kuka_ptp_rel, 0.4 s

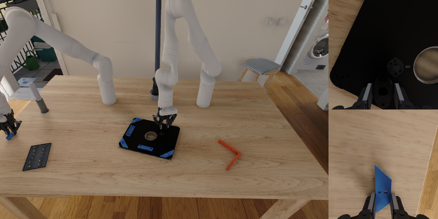R joints -40 48 17 92 -15 33 72, 397 -784 29, 3 -17 -98, 15 -97 18, 21. L joints 68 37 33 116 -33 37 -27, 340 54 57, 0 0 -100, 26 -97 0, 32. Camera 1072 28 783, -77 2 -64, 0 100 4

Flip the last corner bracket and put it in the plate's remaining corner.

R: GRIP(0.0)
L: PTP_REL {A1 -0.54, A2 0.67, A3 -0.72, A4 0.25, A5 -0.71, A6 -0.95, A7 0.62}
L: GRIP(22.9)
